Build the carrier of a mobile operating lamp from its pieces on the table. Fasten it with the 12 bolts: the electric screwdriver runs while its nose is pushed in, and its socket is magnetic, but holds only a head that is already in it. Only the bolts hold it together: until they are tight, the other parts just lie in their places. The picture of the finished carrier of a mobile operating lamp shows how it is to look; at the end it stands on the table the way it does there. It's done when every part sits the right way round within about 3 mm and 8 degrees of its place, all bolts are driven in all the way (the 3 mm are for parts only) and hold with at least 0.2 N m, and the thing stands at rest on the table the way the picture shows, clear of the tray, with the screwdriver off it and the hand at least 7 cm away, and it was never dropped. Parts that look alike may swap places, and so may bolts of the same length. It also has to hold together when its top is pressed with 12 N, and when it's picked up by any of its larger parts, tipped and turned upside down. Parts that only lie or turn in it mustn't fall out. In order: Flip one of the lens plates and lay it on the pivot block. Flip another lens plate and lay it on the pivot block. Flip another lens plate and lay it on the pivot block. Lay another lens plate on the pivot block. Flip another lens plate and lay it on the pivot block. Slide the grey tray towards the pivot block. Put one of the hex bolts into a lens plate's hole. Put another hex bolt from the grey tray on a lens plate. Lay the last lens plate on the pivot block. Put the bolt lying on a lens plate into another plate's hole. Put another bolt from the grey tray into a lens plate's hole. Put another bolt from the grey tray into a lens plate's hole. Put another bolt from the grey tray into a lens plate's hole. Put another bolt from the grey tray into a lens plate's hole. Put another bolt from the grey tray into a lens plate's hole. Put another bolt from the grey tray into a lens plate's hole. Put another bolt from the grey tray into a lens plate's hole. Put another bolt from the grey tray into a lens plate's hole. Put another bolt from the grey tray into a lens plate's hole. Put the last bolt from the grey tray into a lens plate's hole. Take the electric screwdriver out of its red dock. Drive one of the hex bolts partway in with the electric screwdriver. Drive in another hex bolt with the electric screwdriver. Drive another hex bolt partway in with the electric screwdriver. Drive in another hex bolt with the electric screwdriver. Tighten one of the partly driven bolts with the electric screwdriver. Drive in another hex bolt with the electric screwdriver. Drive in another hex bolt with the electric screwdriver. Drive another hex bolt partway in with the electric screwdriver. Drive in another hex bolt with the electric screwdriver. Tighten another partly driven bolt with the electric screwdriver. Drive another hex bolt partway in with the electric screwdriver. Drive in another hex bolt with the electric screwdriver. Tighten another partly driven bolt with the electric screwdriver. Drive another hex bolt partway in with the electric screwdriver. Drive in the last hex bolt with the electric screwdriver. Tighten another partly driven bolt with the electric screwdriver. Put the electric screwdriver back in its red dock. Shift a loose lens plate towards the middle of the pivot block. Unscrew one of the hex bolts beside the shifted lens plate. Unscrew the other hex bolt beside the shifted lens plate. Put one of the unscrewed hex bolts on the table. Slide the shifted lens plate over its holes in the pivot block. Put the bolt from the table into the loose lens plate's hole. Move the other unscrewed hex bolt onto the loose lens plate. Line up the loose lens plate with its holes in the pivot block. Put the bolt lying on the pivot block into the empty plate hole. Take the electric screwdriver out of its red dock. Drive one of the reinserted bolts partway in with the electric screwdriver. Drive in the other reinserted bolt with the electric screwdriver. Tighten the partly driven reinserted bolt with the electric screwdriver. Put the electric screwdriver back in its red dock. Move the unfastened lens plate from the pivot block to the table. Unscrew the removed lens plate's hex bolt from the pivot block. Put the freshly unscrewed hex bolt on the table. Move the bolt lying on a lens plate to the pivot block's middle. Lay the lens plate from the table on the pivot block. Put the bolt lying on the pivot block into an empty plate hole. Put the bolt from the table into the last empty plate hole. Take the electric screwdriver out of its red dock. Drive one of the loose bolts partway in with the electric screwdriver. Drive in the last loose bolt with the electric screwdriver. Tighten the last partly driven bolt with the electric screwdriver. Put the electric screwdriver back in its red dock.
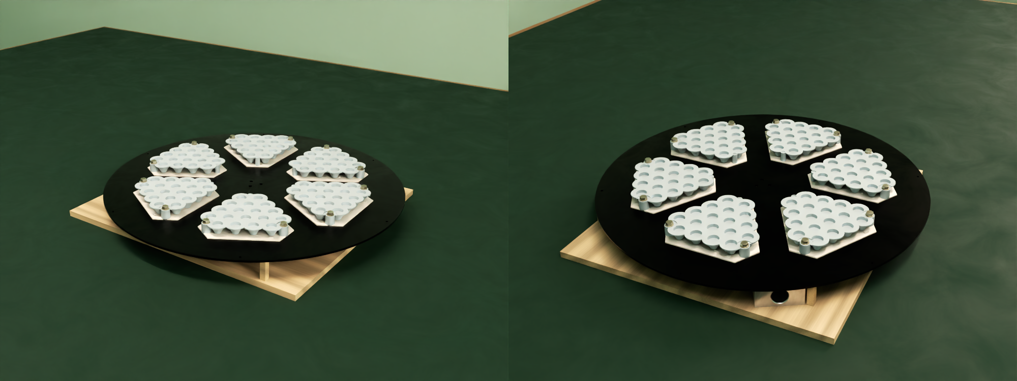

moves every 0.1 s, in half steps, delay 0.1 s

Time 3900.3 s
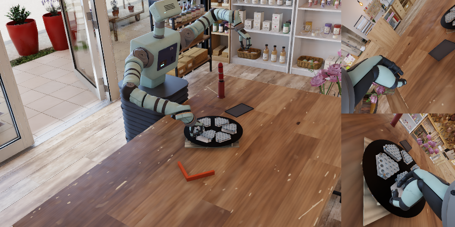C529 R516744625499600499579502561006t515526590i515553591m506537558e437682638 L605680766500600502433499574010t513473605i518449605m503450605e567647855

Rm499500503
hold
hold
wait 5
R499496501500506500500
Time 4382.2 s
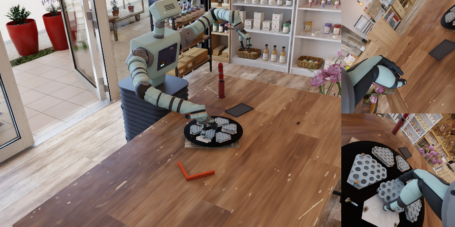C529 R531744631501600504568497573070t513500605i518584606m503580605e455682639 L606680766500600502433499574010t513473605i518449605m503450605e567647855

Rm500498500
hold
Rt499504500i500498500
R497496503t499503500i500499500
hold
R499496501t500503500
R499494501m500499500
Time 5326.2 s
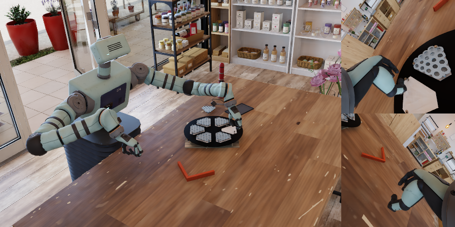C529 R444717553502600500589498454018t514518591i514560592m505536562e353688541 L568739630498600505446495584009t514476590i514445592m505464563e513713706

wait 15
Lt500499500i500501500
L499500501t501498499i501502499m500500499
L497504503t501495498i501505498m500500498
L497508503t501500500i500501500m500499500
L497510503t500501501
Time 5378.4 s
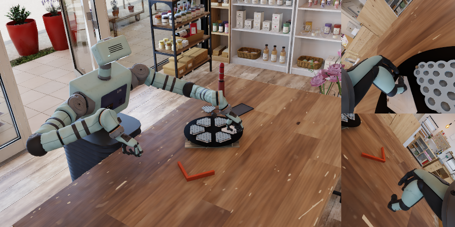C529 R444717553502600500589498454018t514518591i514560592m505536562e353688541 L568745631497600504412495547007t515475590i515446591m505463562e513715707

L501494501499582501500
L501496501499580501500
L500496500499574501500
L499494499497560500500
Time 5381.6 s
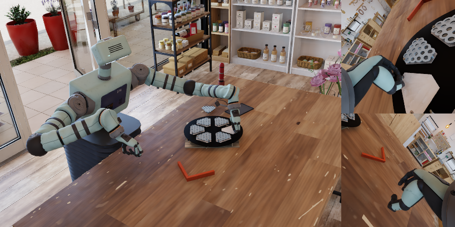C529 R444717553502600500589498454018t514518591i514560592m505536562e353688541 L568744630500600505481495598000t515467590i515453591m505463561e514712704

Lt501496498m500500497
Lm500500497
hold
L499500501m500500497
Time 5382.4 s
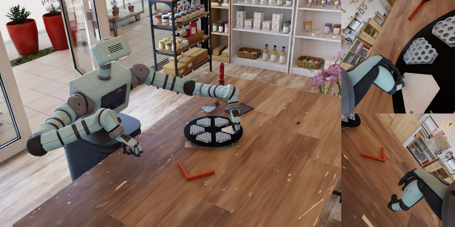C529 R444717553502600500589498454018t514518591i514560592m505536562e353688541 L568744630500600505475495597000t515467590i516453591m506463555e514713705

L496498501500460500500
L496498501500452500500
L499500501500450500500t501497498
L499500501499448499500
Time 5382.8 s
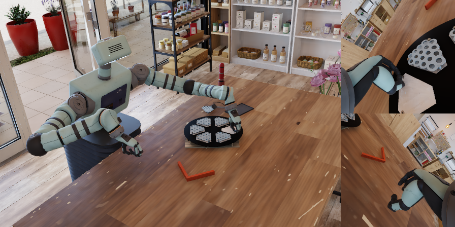C529 R444717553502600500589498454018t514518591i514560592m505536562e353688541 L568744631498600505444495583000t515467590i516453591m505462554e514714709

L499498501499448499500
L499498501500448500500i500503499
L499498501500448500500
L497498503500448500500
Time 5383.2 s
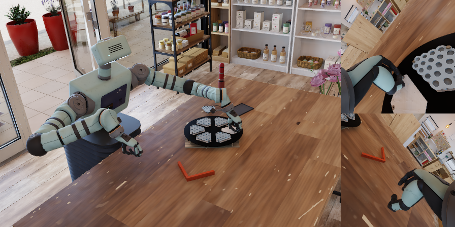C529 R444717553502600500589498454018t514518591i514560592m505536562e353688541 L568744631497600503416496555000t515467590i516453591m505462554e514714709

L497498503500448500500
L499498501500448500500
L499498501501448499500
L499498501501448499500
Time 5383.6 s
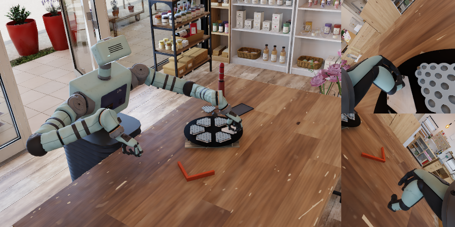C529 R444717553502600500589498454018t514518591i514560592m505536562e353688541 L568744632496600502402496518000t515467590i516453591m505462554e513714703

L499498501500448500500
L499498501500448500500
L499500501500450500500
L499500501501450501500
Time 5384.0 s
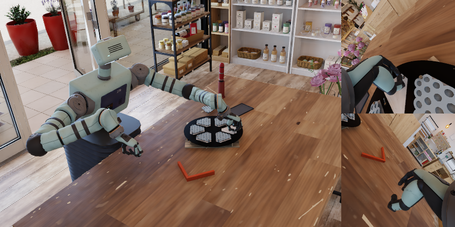C529 R444717553502600500589498454018t514518591i514560592m505536562e353688541 L567744633496600499402496478000t515468590i516454591m505462554e512715694

L499498501501448501500
L499498501501448499500
L499498501501448499500
L497498503500452500500
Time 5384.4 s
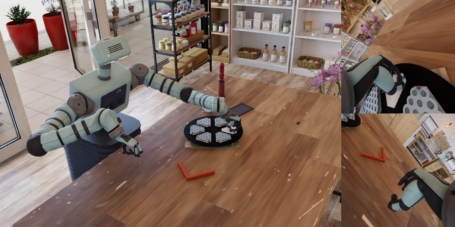C529 R444717553502600500589498454018t514518591i514560592m505536562e353688541 L566744633496600498418496442000t514468590i516454591m505462554e509714682

L497500503500462500500
L497500503501474501500t501495498
hold
hold
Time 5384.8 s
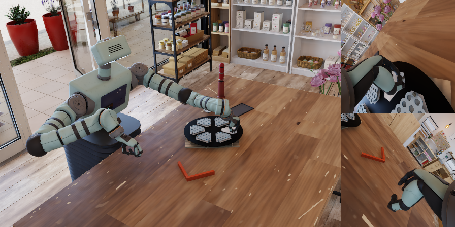C529 R444717553502600500589498454018t514518591i514560592m505536562e353688541 L566744633496600498432496427000t515468590i516453591m505462554e507711676

L499498504500500500500
hold
hold
hold
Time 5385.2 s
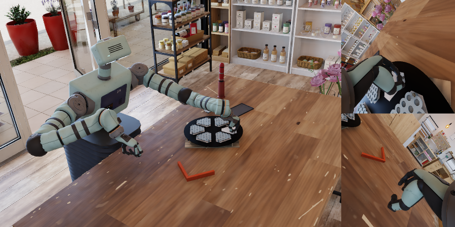C529 R444717553502600500589498454018t514518591i514560592m505536562e353688541 L566744633497600498432496427000t515467590i516453591m505462554e507711676

Lt501496499
Lt500498500i500501500
Lt500501500i500499500
hold
Lt500502500i500498500
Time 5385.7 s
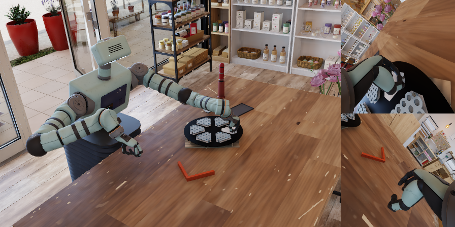C529 R444717553502600500589498454018t514518591i514560592m505536562e353688541 L566744633496600498432496427000t514468590i516453591m505462554e507711676

Lt500503500i499497500
Lt500505500i499496500
Lt500507501i499495500m500501504
Lt500505500m500500505
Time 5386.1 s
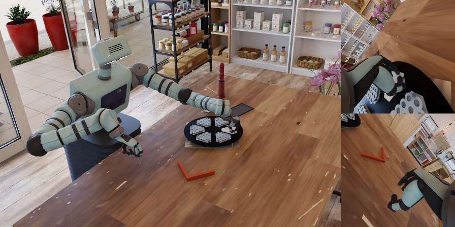C529 R444717553502600500589498454018t514518591i514560592m505536562e353688541 L566745633496600498432496427004t514473590i515449591m505462554e507711676

L496496504t500502500m500500505
Lm500500505
Lm500501504
hold
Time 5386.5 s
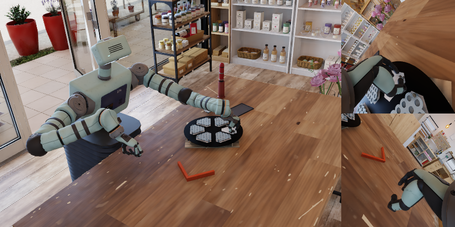C529 R444717553502600500589498454018t514518591i514560592m505536562e353688541 L566745633496600498432496427007t514475590i515446591m506463561e507711676

hold
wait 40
L497496503500510500500
L499498504500524500500
L499498504500542500500
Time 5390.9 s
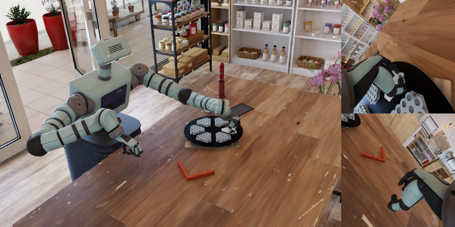C529 R444717553502600500589498454018t514518591i514560592m505536562e353688541 L566745633496600498428496431007t514475590i515446591m506464562e508713678

L499496504499560499500e522510562
L499496504499570501500
L500496503499572501500
L499496501499572501500
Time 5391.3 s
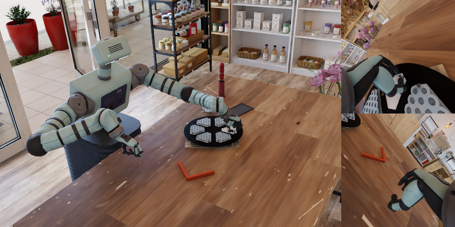C529 R444717553502600500589498454018t514518591i514560592m505536562e353688541 L567745633496600500404496471007t514475590i515446591m506464562e512715693

L497496500499572501500
L500496500499572501500
L501496501499572501500
L501496504497572500500
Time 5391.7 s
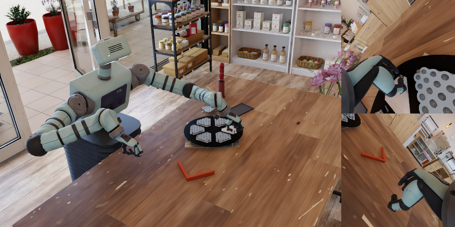C529 R444717553502600500589498454018t514518591i514560592m505536562e353688541 L568745632496600503403495526007t514475590i515446591m506464562e513715705

L501496504497572500500
L500496503499570501500
L500496500499570501500
L500496500499572501500
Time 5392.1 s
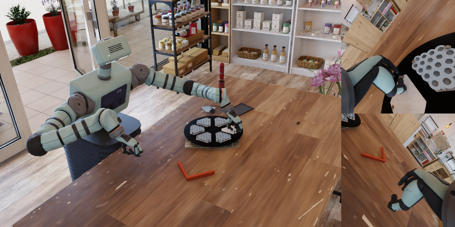C529 R444717553502600500589498454018t514518591i514560592m505536562e353688541 L568745631498600505431495572007t514475590i515446591m506464562e514714709

L500496500500572500500
L500494500499562499500
L497494500497546500500
L497496500500528500500
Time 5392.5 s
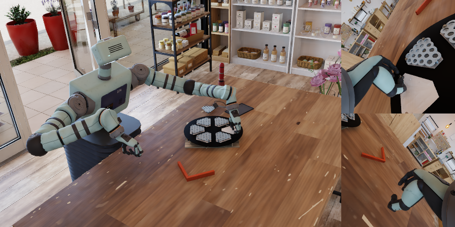C529 R444717553502600500589498454018t514518591i514560592m505536562e353688541 L568744630500600505474496597007t514475590i515446591m506464562e514712705

L499496501500512500500
hold
hold
hold
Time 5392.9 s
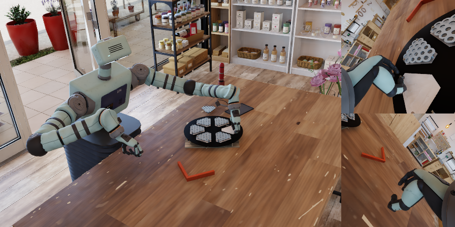C529 R444717553502600500589498454018t514518591i514560592m505536562e353688541 L568744629500600504483496598007t514475590i515446591m506464562e514712704

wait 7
Lt500499500i500501500
L497498503t500496500i500505500
L496498504
Li500505500
Li500505500
Lt500498500i500505500
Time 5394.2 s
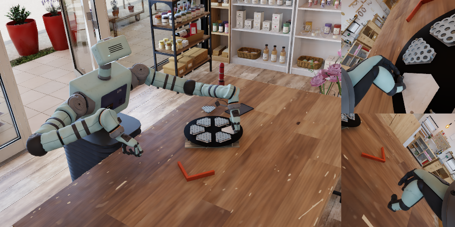C529 R444717553502600500589498454018t514518591i514560592m505536562e353688541 L567744630500600504483496598001t514471590i515451592m506464562e514712705

Lt500498500i500503500
Lt500497500i500499499
Lt500496500i500499499
Lt500496500
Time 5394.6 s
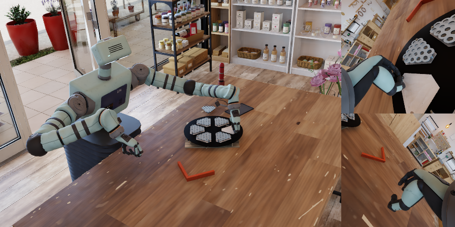C529 R444717553502600500589498454018t514518591i514560592m505536562e353688541 L567744630500600504483496598000t514469590i515453592m506464562e514712705

Lt500496500
Lt500501500i500501500
Lt501499498i501504498m500500499
Lt501498498m500500497
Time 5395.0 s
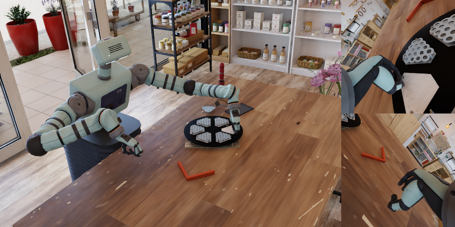C529 R444717553502600500589498454018t514518591i514560592m505536562e353688541 L567744630500600504483496598000t514467590i515452592m506464562e514712705

Lt501497498
Lm500500497
Lm500500497
hold
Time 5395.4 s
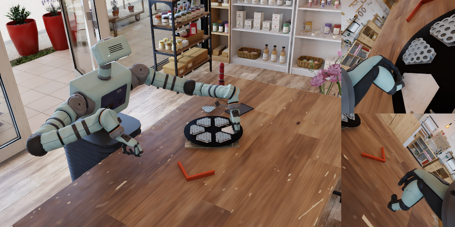C529 R444717553502600500589498454018t514518591i514560592m505536562e353688541 L567744630500600504483496598000t515467590i516453591m506464559e514712705

Lm500500497
hold
Lm500500498
Lm500499498
hold
L496498501
hold
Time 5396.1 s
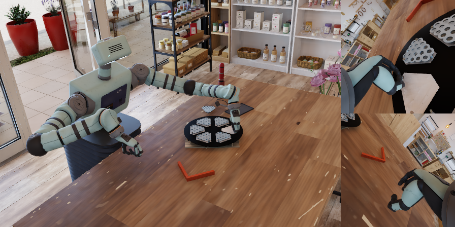C529 R444717553502600500589498454018t514518591i514560592m505536562e353688541 L567744630500600504483496598000t515467590i516453591m506463554e514712705

L499498501500492500500
L500498503500480500500
L499498504500466500500
L499498504500454500500
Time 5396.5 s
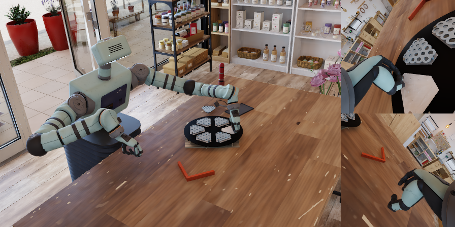C529 R444717553502600500589498454018t514518591i514560592m505536562e353688541 L567745630500600504472496596000t515467590i516453591m506462554e514713707

L499498504500448500500i500504499
L499498501500448500500t500497499
L499498501500448500500
L499498501500448500500
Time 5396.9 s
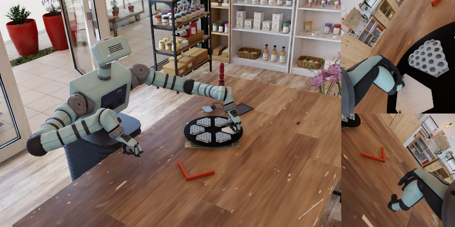C529 R444717553502600500589498454018t514518591i514560592m505536562e353688541 L568744631498600504437495578000t515467590i515453591m506462554e514713710

L499498501500448500500
L497500503500448500500
L497500503501448499500
L497498503501448499500
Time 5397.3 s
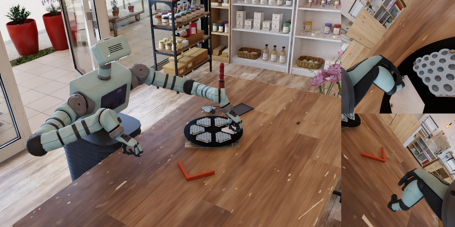C529 R444717553502600500589498454018t514518591i514560592m505536562e353688541 L568744632497600503412496547000t514467590i515453592m506463554e514713707

L496498501500448500500
L496498501500448500500
L496500501500448500500
L499500501501448501500i501503498
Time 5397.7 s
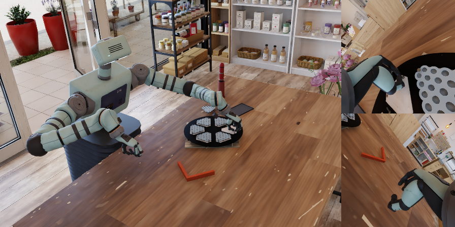C529 R444717553502600500589498454018t514518591i514560592m505536562e353688541 L567744632496600501400496508000t514467590i515453591m506463554e513714701

L499498501501448501500
L497498500500448500500
L497498500501448499500
L497498503503448500500
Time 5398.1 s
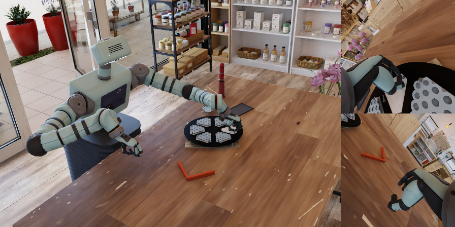C529 R444717553502600500589498454018t514518591i514560592m505536562e353688541 L567744633496600499405496469000t514467590i516454591m506463554e511714690

L497498503501448501500e488484445
L497498500500450500500
L499496501500458500500
L497498503501468501500t502496498
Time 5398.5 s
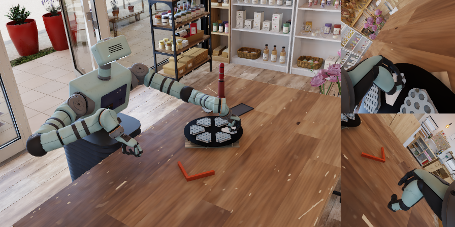C529 R444717553502600500589498454018t514518591i514560592m505536562e353688541 L566744633497600498424496435000t514467590i516454591m506463554e509711679

L496498504501482501500
L497498503500494500500
hold
hold
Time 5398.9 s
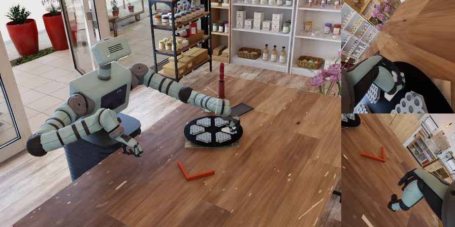C529 R444717553502600500589498454018t514518591i514560592m505536562e353688541 L566744633497600498432496427000t515468590i516453591m506463554e508710676

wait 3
Lt501497498i500502499
Lt500499500i500501500
Lt500501500i500499500
hold
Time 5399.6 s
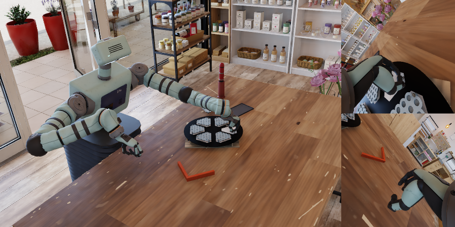C529 R444717553502600500589498454018t514518591i514560592m505536562e353688541 L566744633497600498432496427000t515468590i516453591m506463554e508710676

Lt500503500i500498500
L496496504t500503500i500497500
Lt500506500i499495500m500500501
Li499495500m500501504
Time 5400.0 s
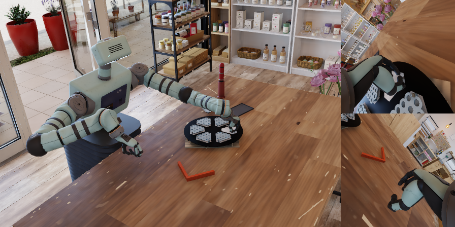C529 R444717553502600500589498454018t514518591i514560592m505536562e353688541 L566744633497600498432496427001t515470590i516451591m506463554e508710676

Lm500500505
Lm500500505
Lm500500505
hold
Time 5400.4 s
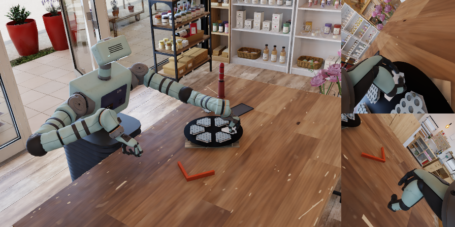C529 R444717553502600500589498454018t514518591i514560592m505536562e353688541 L566744633497600498432496427007t515474590i515447591m506463559e508710676

hold
hold
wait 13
L497496503500508500500
L499496504500522500500
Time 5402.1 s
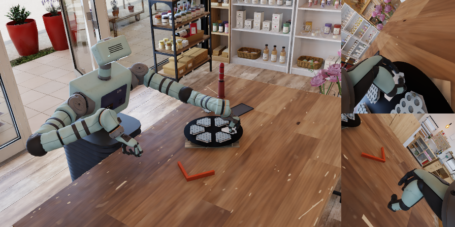C529 R444717553502600500589498454018t514518591i514560592m505536562e353688541 L566744633496600498431496428007t515475590i515447591m506463562e508710677

L499496504500538500500
L499496504500556500500
L500498503499568501500
L500498503499572501500
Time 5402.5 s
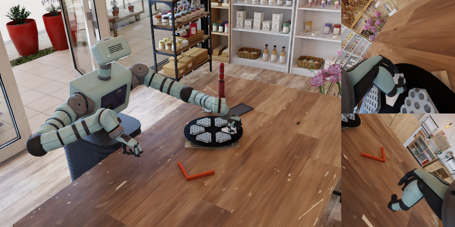C529 R444717553502600500589498454018t514518591i514560592m505536562e353688541 L567744633496600500411496455007t515475590i515447591m506463562e511713689

L499496501499572501500
L497496503499570501500e512494561
L499498504497572500500
L500496503497572500500
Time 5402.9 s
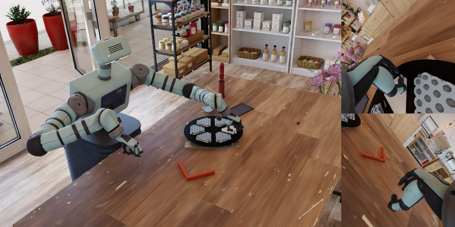C529 R444717553502600500589498454018t514518591i514560592m505536562e353688541 L567744632496600502400496509007t515475590i515447591m506463562e514713703

L500496503499572501500
L500496503499572501500
L501494501499572501500
L501494501499570501500
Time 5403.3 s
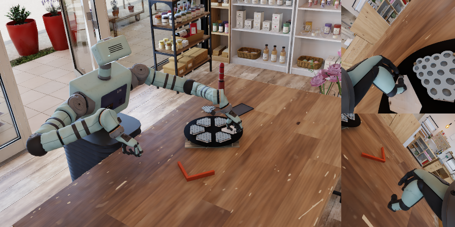C529 R444717553502600500589498454018t514518591i514560592m505536562e353688541 L568744631498600505420495560007t515475590i515447591m506463562e514712710

L499496501499572501500
L499496501499572501500
L500496500497564500500
L499496501499550499500
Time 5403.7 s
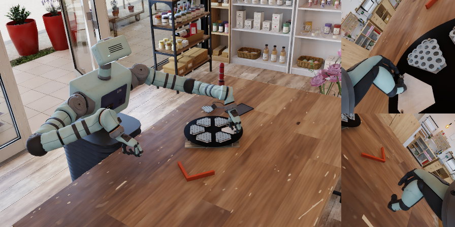C529 R444717553502600500589498454018t514518591i514560592m505536562e353688541 L568744630499600505463495593007t515475590i515447591m506463562e514712708

L497496503500532500500
L496498501500514500500
hold
hold
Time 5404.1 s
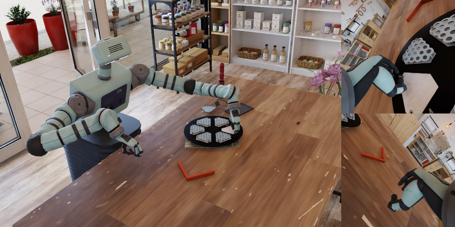C529 R444717553502600500589498454018t514518591i514560592m505536562e353688541 L567744630500600504483496598007t515475590i515447591m506463562e515711706

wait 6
L499496501
hold
Lt500495500i500504500
L500496500
Li500504500
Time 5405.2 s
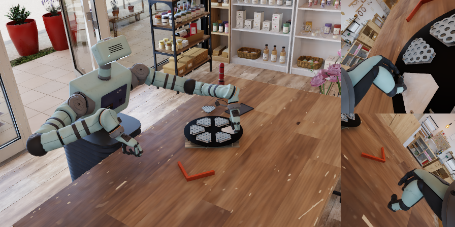C529 R444717553502600500589498454018t514518591i514560592m505536562e353688541 L568744630500600505482496598003t515472590i515449591m506463562e515711705

Li501505500
Lt500498500
Li501505500
Lt500497500i500501500
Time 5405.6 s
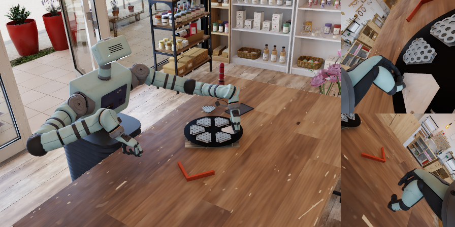C529 R444717553502600500589498454018t514518591i514560592m505536562e353688541 L568744630500600505483496598000t515469590i516453592m506463562e515711705

Lt500497500i500499500
L497498503t500496500
Lt500500499i500501500
L499498501t500499498i500504498m500500499
